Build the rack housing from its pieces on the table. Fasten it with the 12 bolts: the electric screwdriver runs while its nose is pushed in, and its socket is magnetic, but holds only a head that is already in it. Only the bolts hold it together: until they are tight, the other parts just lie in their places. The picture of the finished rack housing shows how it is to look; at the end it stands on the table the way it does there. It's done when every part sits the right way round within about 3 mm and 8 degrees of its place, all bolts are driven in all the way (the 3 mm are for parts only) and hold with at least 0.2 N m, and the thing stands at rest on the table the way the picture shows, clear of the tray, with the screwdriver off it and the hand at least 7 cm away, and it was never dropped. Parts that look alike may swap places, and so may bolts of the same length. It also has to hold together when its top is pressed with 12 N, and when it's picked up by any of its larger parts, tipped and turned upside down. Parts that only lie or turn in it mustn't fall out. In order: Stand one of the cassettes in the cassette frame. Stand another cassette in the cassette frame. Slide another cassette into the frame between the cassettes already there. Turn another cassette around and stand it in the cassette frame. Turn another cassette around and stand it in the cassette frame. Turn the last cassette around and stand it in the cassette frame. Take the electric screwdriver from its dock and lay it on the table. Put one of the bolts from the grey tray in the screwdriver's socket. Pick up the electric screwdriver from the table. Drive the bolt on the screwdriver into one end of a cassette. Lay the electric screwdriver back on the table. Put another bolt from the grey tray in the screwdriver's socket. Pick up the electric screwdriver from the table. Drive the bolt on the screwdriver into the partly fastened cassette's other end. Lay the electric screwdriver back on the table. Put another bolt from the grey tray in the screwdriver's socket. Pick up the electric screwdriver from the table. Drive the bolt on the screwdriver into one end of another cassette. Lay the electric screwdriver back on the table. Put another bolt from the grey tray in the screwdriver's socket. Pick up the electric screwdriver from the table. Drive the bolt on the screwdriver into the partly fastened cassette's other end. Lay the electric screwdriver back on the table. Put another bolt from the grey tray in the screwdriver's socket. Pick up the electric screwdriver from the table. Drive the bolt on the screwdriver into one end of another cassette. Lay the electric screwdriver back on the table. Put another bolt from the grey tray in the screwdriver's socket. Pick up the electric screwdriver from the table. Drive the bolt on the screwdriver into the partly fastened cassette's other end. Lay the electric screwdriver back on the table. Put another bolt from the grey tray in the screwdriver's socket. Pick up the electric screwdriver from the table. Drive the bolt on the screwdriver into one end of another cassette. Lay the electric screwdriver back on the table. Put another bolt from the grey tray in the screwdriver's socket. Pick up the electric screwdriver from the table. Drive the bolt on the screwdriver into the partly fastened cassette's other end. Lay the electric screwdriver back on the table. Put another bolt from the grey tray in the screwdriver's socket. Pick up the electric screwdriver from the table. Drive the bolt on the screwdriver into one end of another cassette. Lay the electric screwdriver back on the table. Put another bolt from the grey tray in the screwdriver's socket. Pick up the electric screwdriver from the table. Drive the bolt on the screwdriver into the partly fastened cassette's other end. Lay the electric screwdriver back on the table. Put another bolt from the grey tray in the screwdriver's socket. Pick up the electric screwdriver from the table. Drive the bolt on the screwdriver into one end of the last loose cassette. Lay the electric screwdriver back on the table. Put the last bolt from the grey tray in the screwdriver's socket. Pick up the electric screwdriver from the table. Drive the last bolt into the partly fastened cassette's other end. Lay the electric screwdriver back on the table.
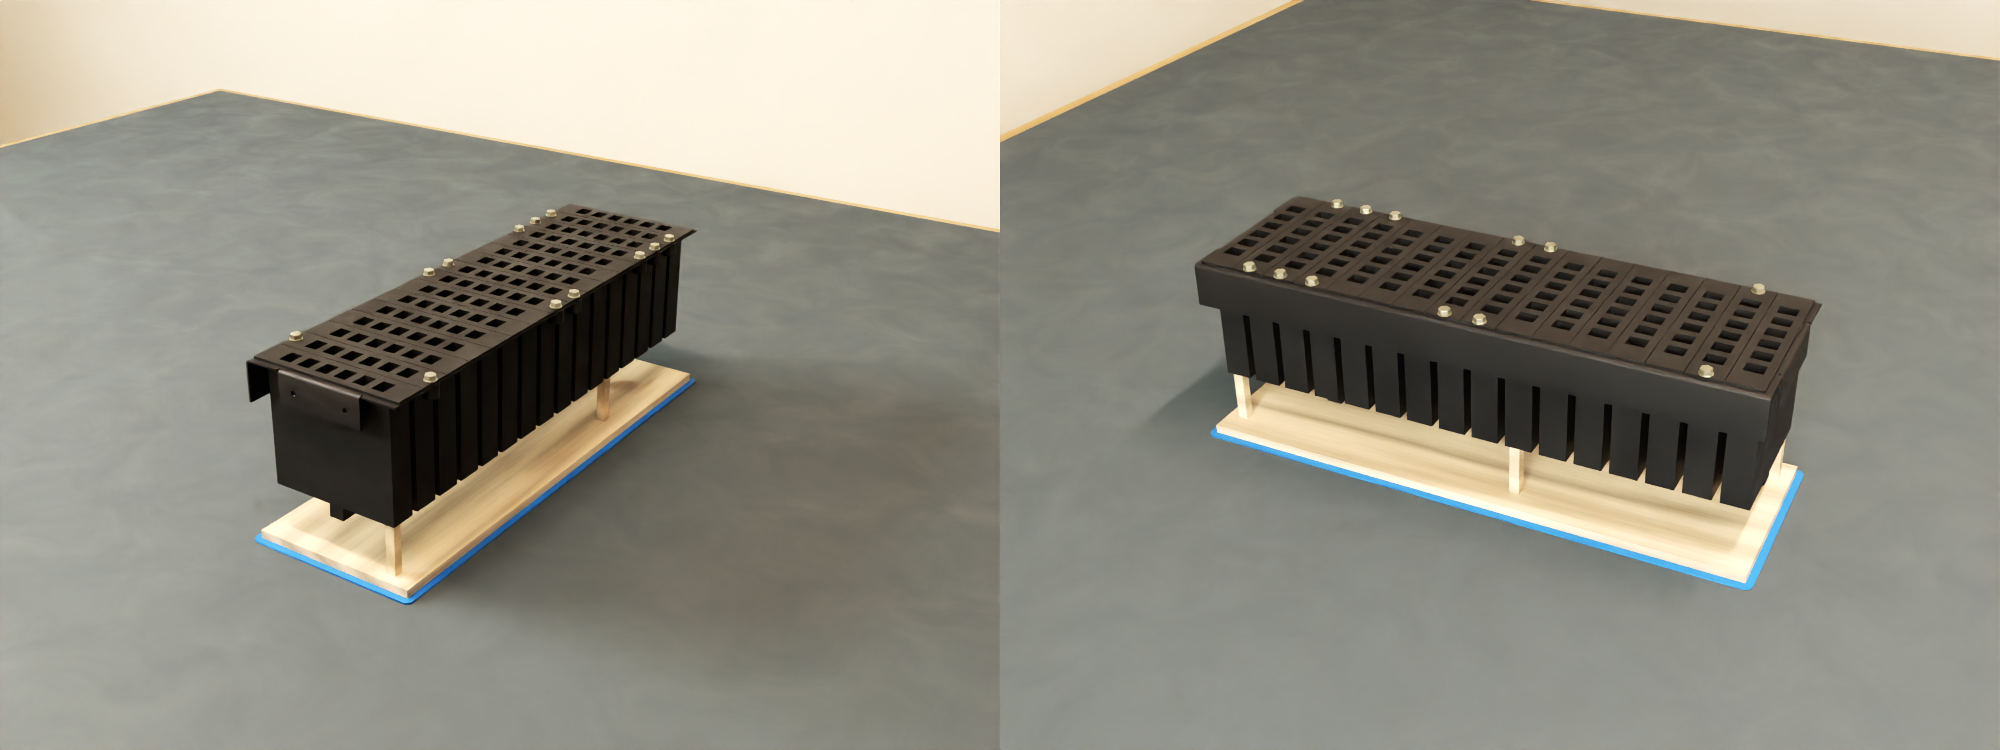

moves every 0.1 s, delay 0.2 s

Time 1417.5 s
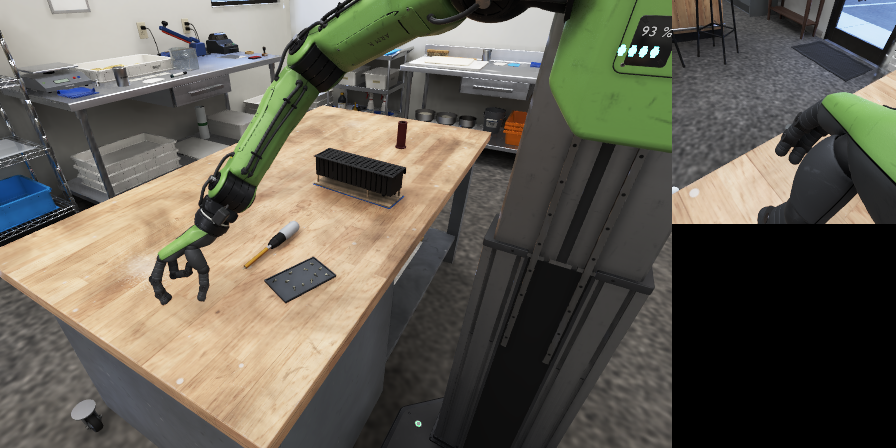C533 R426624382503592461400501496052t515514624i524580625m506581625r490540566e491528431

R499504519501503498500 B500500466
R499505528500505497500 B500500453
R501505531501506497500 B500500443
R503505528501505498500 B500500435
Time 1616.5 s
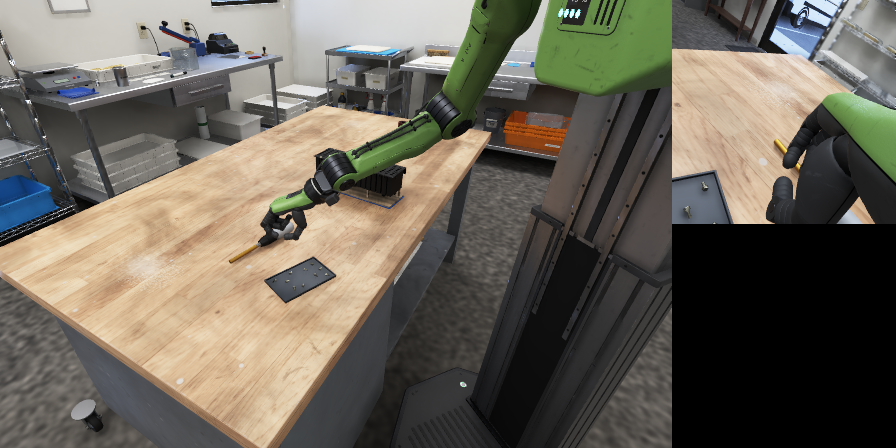C533 R463630433479597488402480508004t518534606i518561608m506544573r490540566e562562461

R502499508500501500500 B500500557
R502499516499502500500 B500500547
R502500521499503499500 B500500535
R502500526499504499500 B500500521
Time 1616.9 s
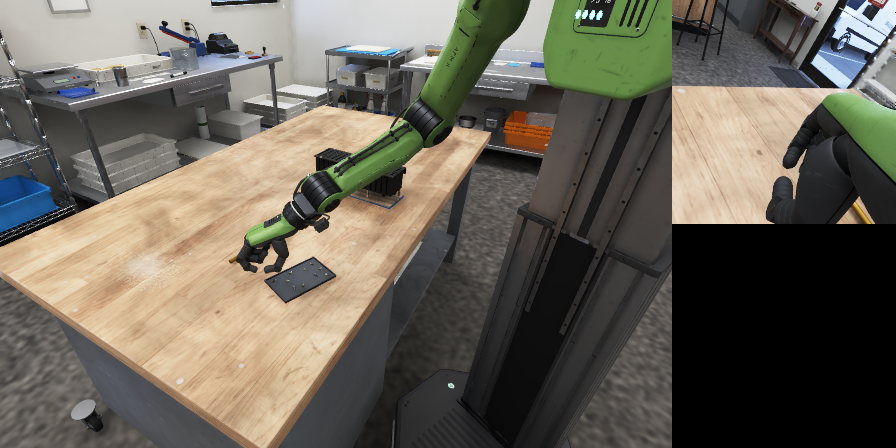C533 R457630404482597485403480488004t518534606i518561608m506544574r490540566e548562451

R501499530499504498500
R501499530500504498500
R501499523500504498500
R501500513
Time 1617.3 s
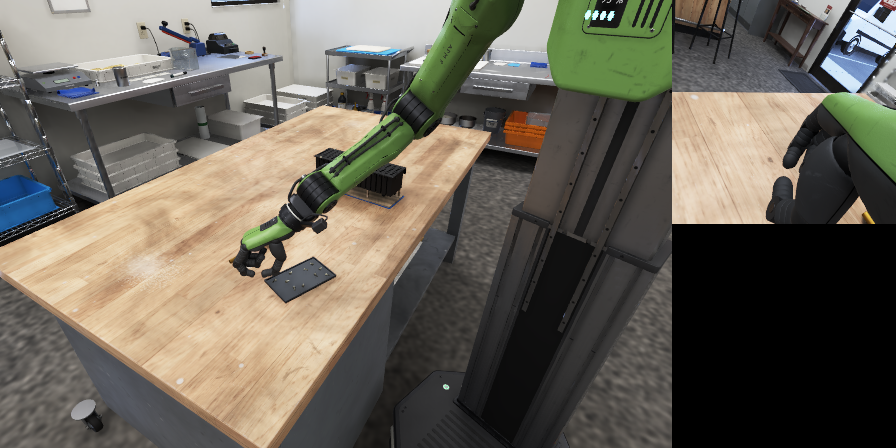C533 R457630404484597483403482486004t518534606i518561608m506544574r490540566e544558455

R500500505
R500500502500500500500
hold
R500500500
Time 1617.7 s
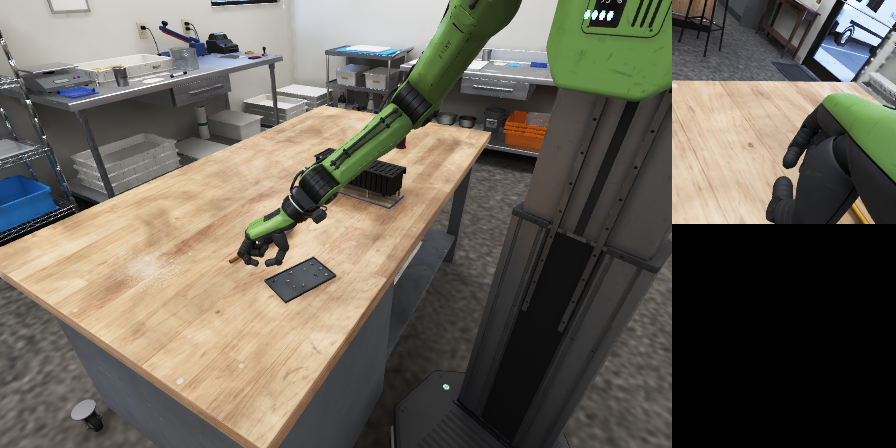C533 R458630411485597483402483490004t518534606i518561608m506544574r490540566e543555459

hold
hold
hold
hold
hold
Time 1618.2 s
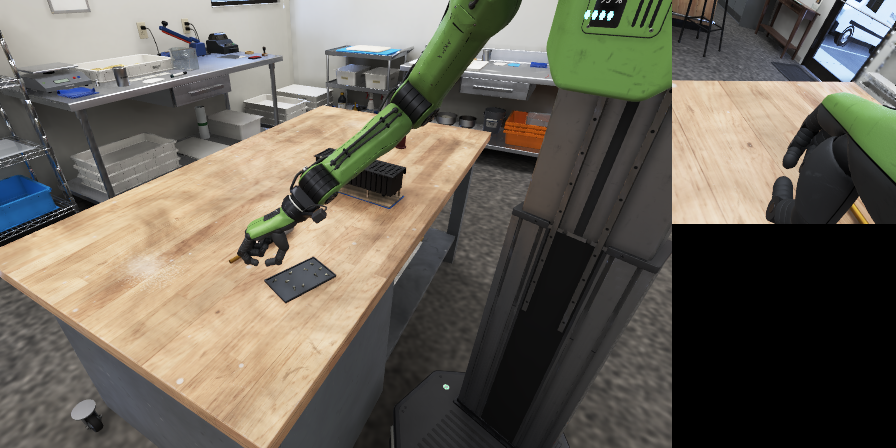C533 R458630411485597483402483490004t518534606i518561608m506544574r490540566e543555460

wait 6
R502502503501499500500
R506507509503498500500
R510513517505496499500
R514518523507494499500
R515519525508494499500
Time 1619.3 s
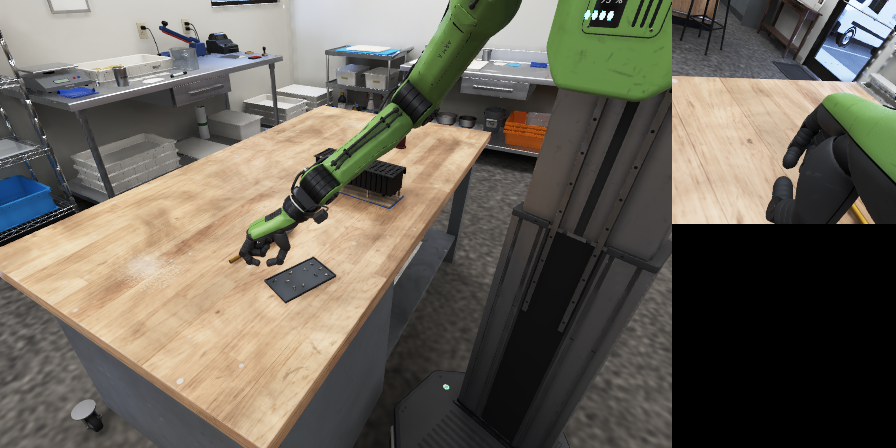C533 R459632413485598485402484488004t518534606i518561608m506544574r490540566e544554460

R514516522507495499500
R511512517505496499500
R509509513504497499500
R505505507502498500500
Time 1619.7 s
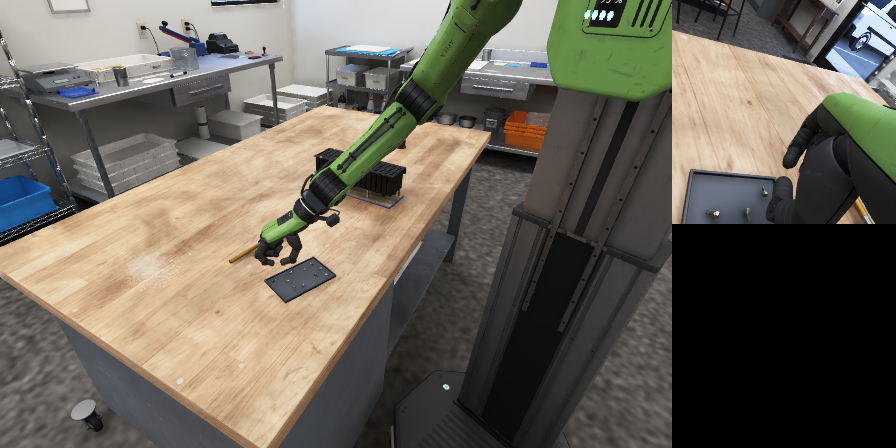C533 R465639423488599494403487479004t518534606i518561608m506544574r490540566e546553462

R503502503
hold
R500500500
hold
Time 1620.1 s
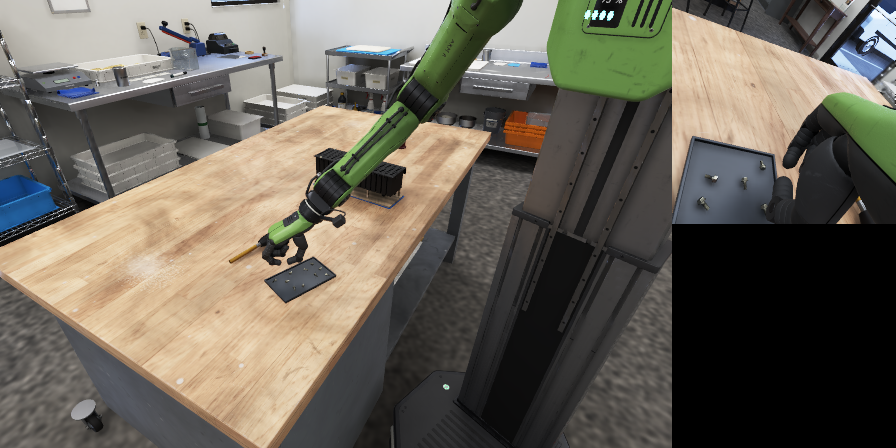C533 R467642427489599497404488475004t518534606i518561608m506544574r490540566e547553463

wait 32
R501500499t499492500i499507499
Rt499486501i498516500
R500502496500499500500t497482507i497522509
R497503490500498501500t497485508
R494504485500497502500t497490506
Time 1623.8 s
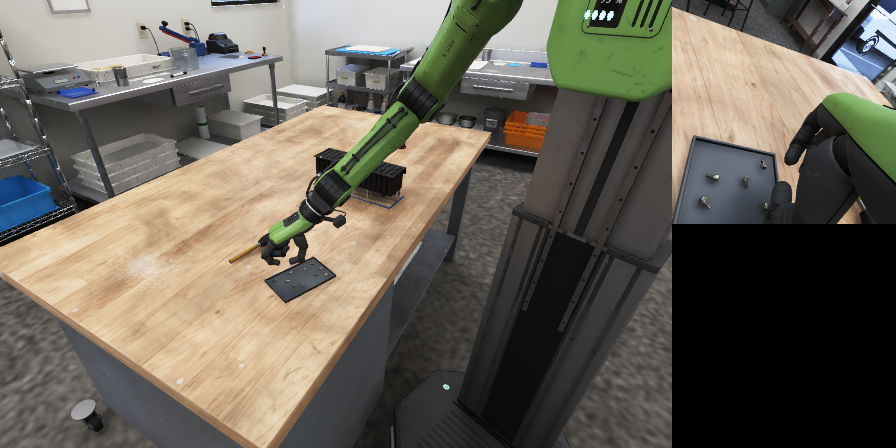C533 R467642427489599497404488475014t517526606i517568608m506544574r490540566e548553463

R493504483499497503500t499494503i500502501
R493503484499497503500
R494502485499497503500
R495504488499497502500t501499501
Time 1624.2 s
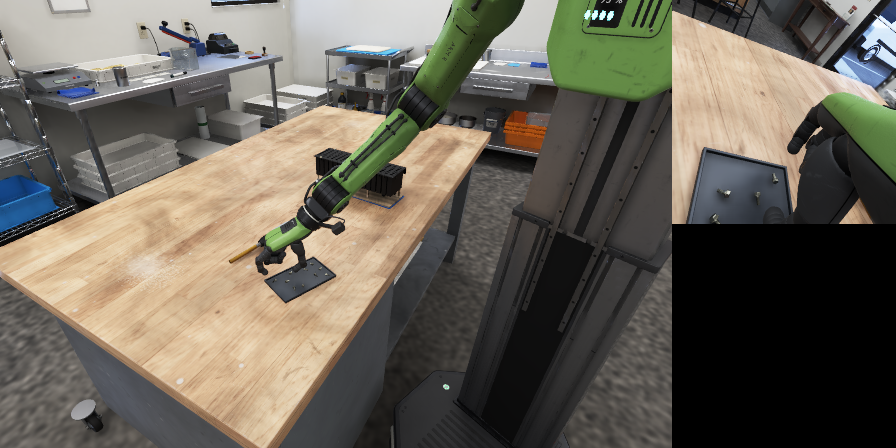C533 R465644421486599496405485472038t514511614i515584617m506544574r490540566e547556459

R497509493
R498510496500499501500
R499507499
R499503500
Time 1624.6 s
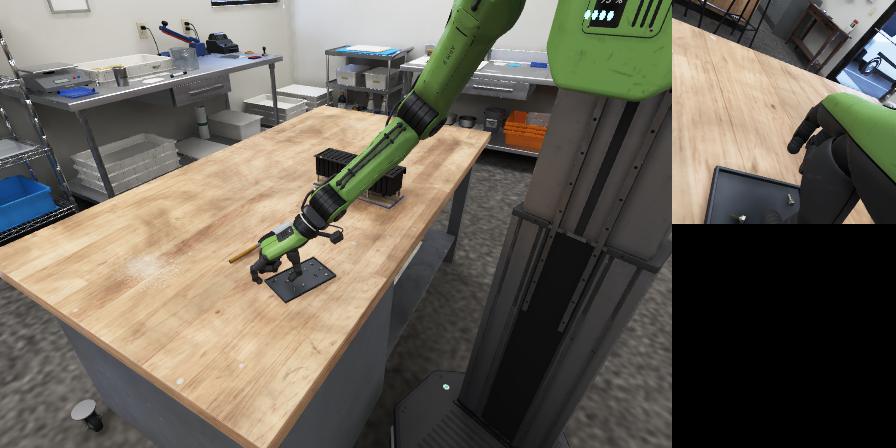C533 R463646416483598495407482469040t515509616i515584617m506544574r490540566e546559454

R499501501500501500500
R497501501
R496501501500501500500t500501500
R495501501500501500500
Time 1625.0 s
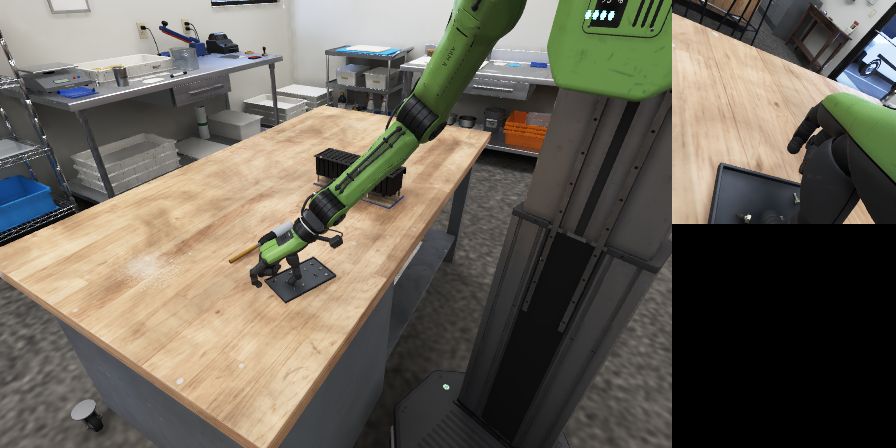C533 R463647416482598495407482468040t515509616i515584617m506544574r490540566e546560452

R494501502500502500500
R493501502t499500500
R494501503499501500500
R494501504499501500500
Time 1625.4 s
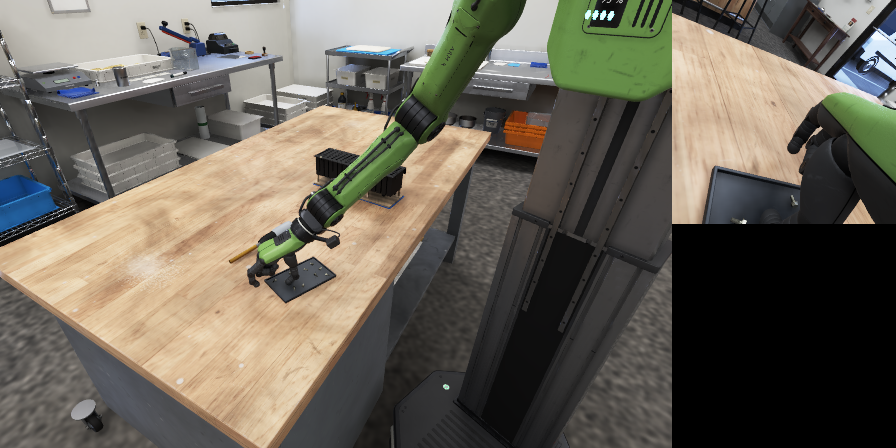C533 R461648416482598495406482470039t515510616i515584617m506544574r490540566e545560451

R495501506500501500500t499499500
R496501506500501500500
R497501506
R497500506
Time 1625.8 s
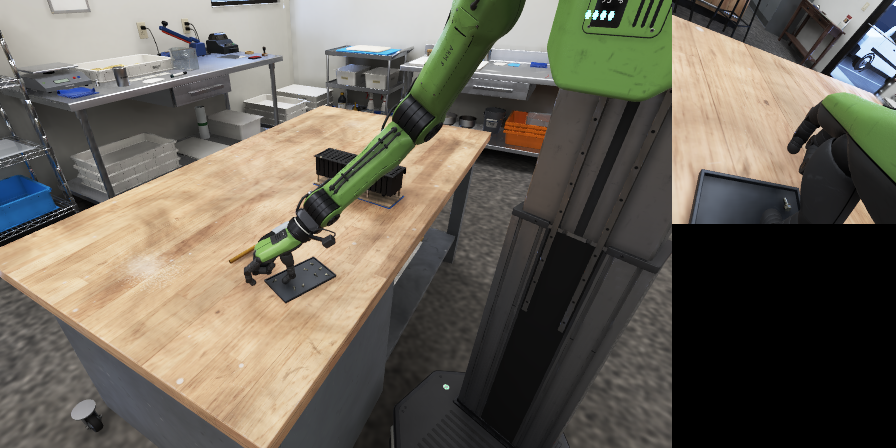C533 R459648418482598495406481472039t515510615i515584617m506544574r490540566e543560451

R498501507
R499501506500500500500t500499500
R501501506
R502501506
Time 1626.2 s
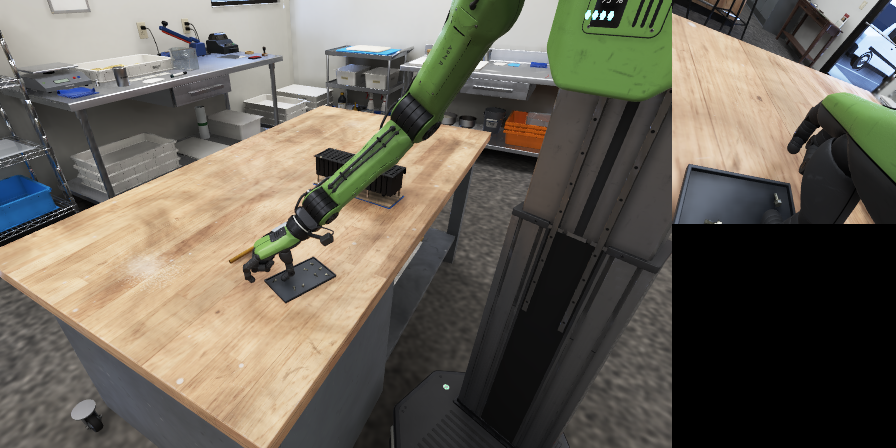C533 R458648420482598495406481473039t515510615i515584617m506544574r490540566e543560451

R502501505
R501500503
R500500502
R500499501
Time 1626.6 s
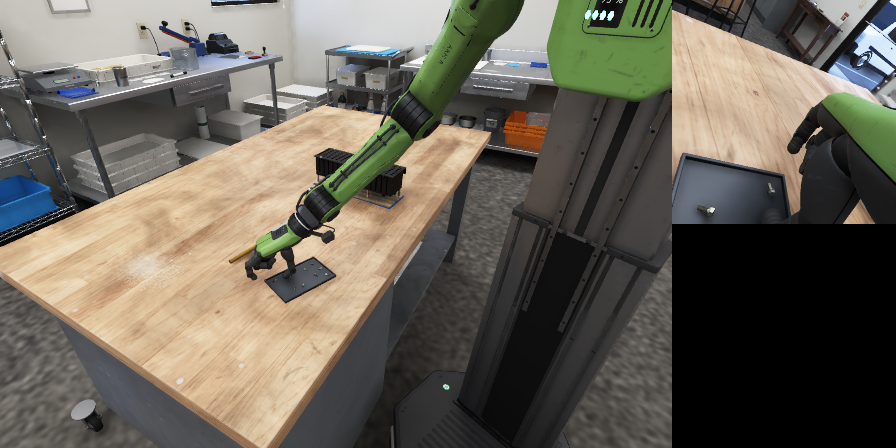C533 R459648422482598495406481473039t515510615i515584617m506544574r490540566e543559453

R500497500t500498501
R499496499t501507492i501493491
R500495500t502513491i502488491
R502495501i501489493
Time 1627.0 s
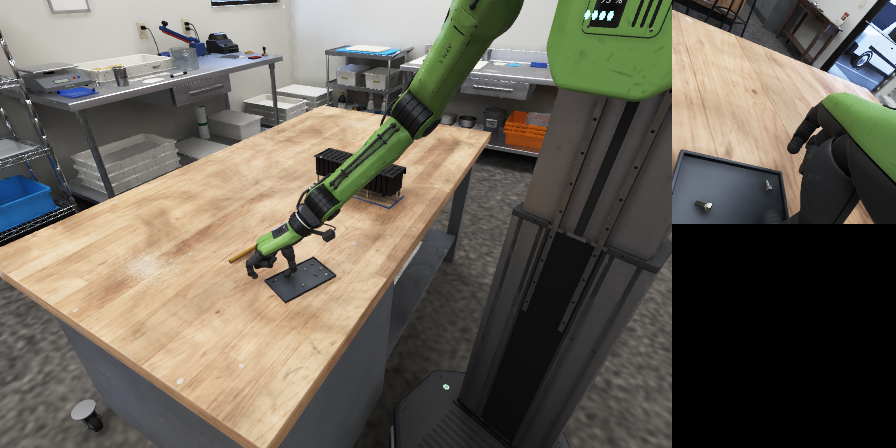C533 R459647423482598495406481473040t515509615i515584617m506544574r490540566e543558454

R504497503500500499500t501509497i501491498
R507499505t501510499i501488500
R510499506501501498500i501490500
R512499507501501497500i501495500
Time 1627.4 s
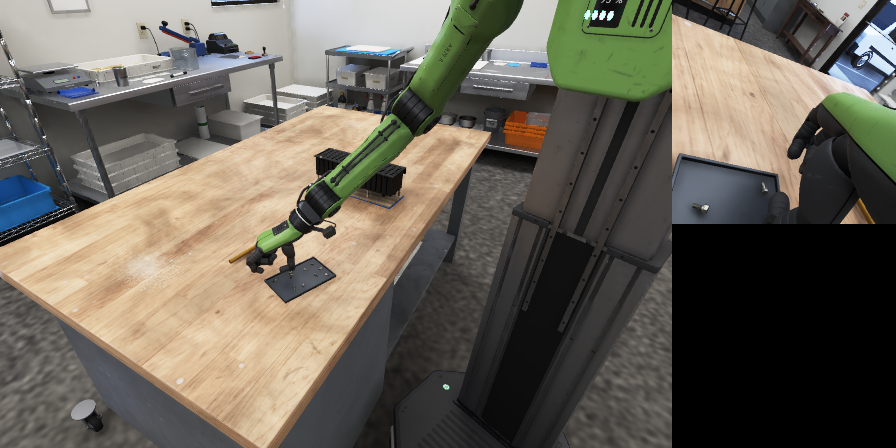C533 R460646424483598495405482473021t517522607i517571608m506544574r490540566e544557456

R513498509501501497500t500505500i500497500
R513498509501501497500t500496500i501497499m500500499r500500499
R512498507t500499499i501494498m500500497r500500497
R509499505500500498500t500501498i501494497m500500497
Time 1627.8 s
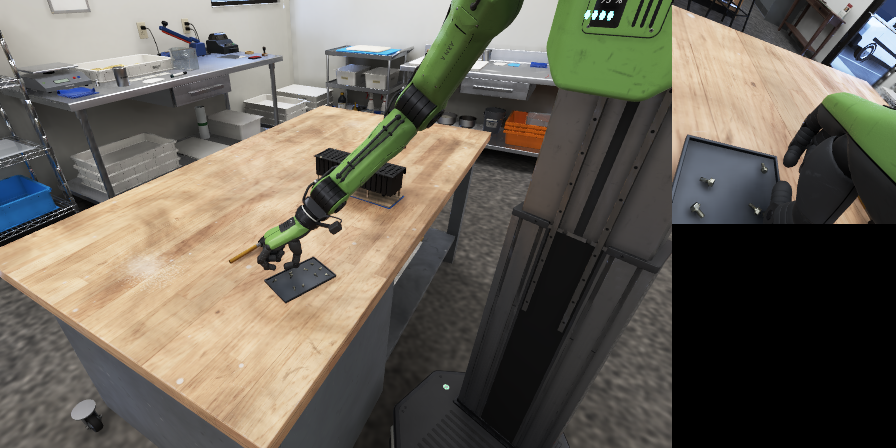C533 R465645427486599497405486474007t517531606i518562608m506544574r490540566e546555460

R506499503i500496498m500500497r500500497
R504500501t500503499m500500497r500500497
R502500500t500500502i499505503m500500502r500500503
Rt500501502m500500502
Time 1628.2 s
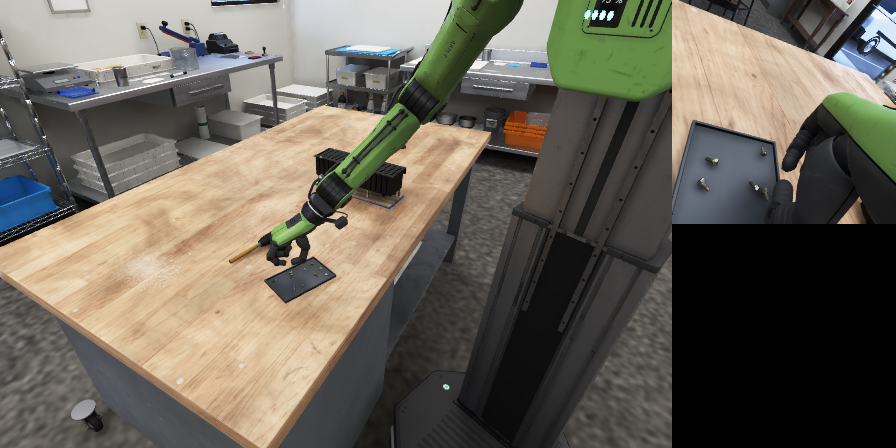C533 R469644429489599497404488474004t517531605i519556605m506544571r490540563e548553463

Rt500501501i499504502
Rm500500502
hold
Rm500500502
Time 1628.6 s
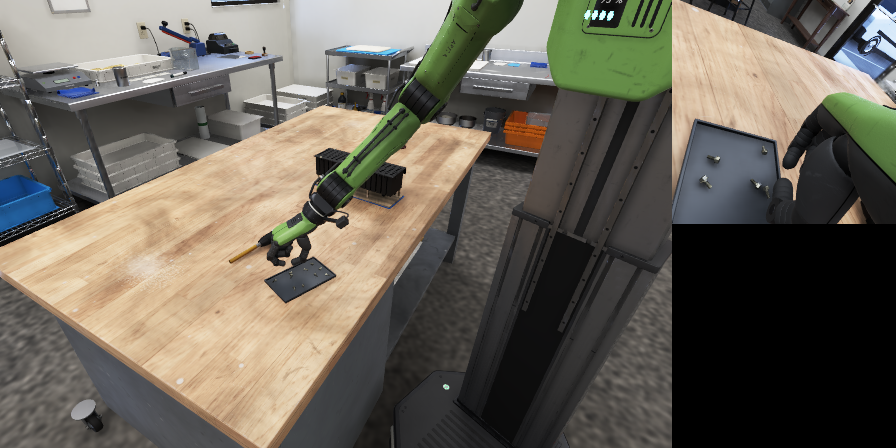C533 R469645429489599497404489474004t517533606i518560608m507543573r490540566e548553463

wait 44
R501501500501501499500
R501502499
R502505495
R504508493
R504509492500499500500
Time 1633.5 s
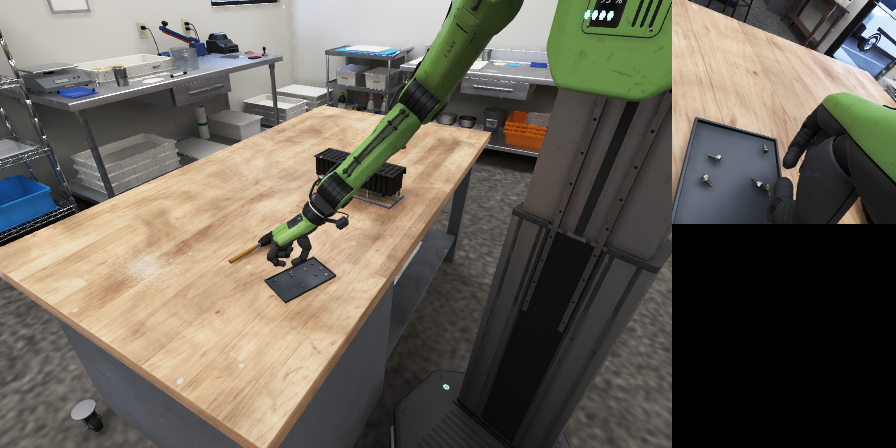C533 R469645429490599498404489475004t517533606i518560608m507543574r490540566e548553463

R503510493
R502510496
R501508499
R500505500
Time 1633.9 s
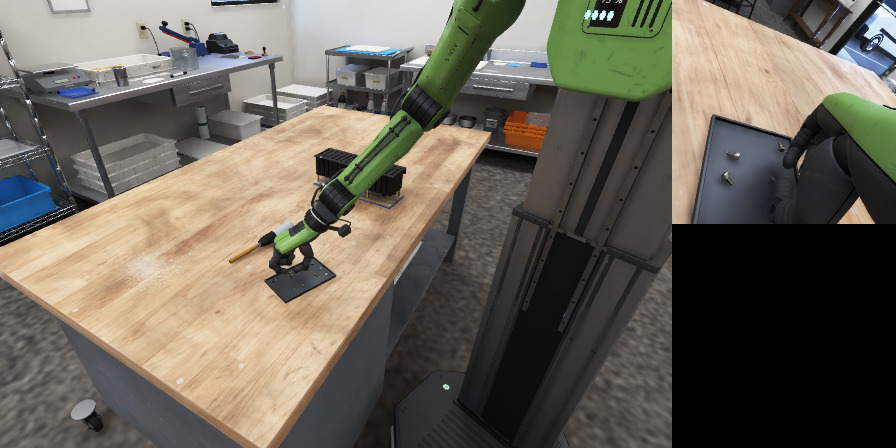C533 R471649426490599498404490474004t517533606i518560608m507543574r490540566e549556459

R500504501
hold
hold
hold
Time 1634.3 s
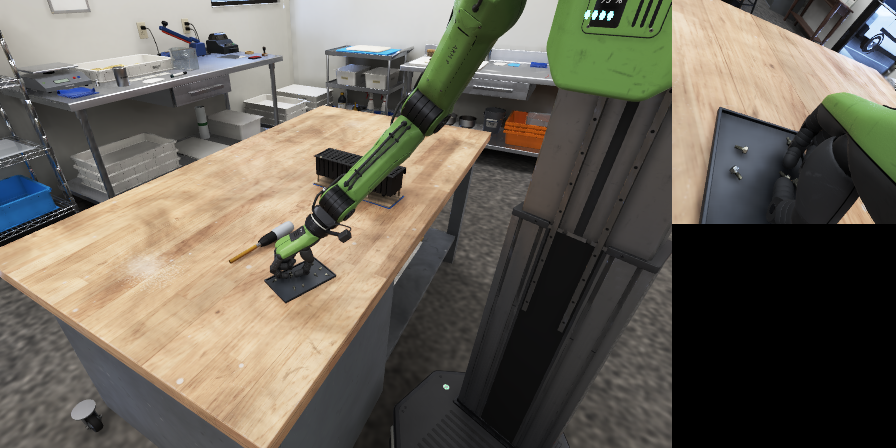C533 R471652426490599498404490474004t517533606i518560608m507543574r490540566e549558457

Rt500500501
hold
Rt500504501i500495500
Ri501495500
R500501500t500504500i501495500
Ri501495500
Ri500495500
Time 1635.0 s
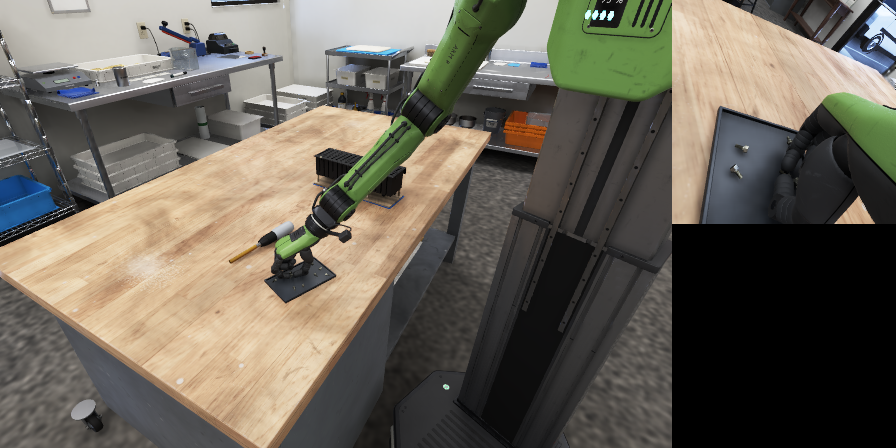C533 R471652426490599498404490474000t517537607i519556608m507543574r490540566e549558457

Rt500501500
Rt500503500
Rt500504500
Rt500501499i500498498
